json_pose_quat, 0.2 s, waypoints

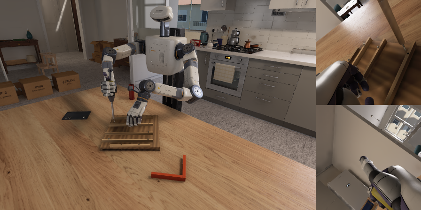R 706 174 269, 2 98 21, 96 -8 26, 0, tips 68 94 80, 21 44 85, 5 41 81, -11 39 79, -29 45 76. L 665 232 42, 0 0 -100, -100 -9 0, 4, tips 17 -33 106, 18 -61 108, 6 -43 74, -10 -40 66, -22 -39 59. Base. Camera 1277 815 564, -74 -52 -43, -58 81 1
{"right": {"position": [0.706, 0.174, 0.269], "rotation": [0.465, -0.387, -0.494, -0.625], "gripper": 0.000, "thumb": [0.068, 0.094, 0.080], "index": [0.021, 0.044, 0.085], "middle": [0.005, 0.041, 0.081], "ring": [-0.011, 0.039, 0.079], "little": [-0.029, 0.045, 0.076]}, "left": {"position": [0.665, 0.232, 0.042], "rotation": [0.002, -0.738, 0.675, 0.000], "gripper": 0.004, "thumb": [0.017, -0.033, 0.106], "index": [0.018, -0.061, 0.108], "middle": [0.006, -0.043, 0.074], "ring": [-0.010, -0.040, 0.066], "little": [-0.022, -0.039, 0.059]}, "base": [0.000, 0.000, 0.000]}

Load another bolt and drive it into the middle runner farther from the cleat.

{"right": {"position": [0.705, 0.174, 0.269], "rotation": [0.464, -0.388, -0.496, -0.623], "thumb": [0.065, 0.095, 0.081], "index": [0.022, 0.043, 0.080], "middle": [0.005, 0.041, 0.075], "ring": [-0.011, 0.040, 0.073], "little": [-0.029, 0.045, 0.074]}, "left": {"index": [0.018, -0.062, 0.107], "little": [-0.021, -0.039, 0.059]}}
